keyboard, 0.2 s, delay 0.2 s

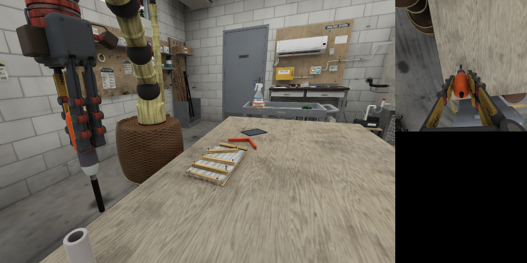R -206 93 298, 0 100 -2, 87 -1 -49, 33. Base. Camera 1141, -1 29 96, 100 3 0

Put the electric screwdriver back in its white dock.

> a8 f2 s9 x33
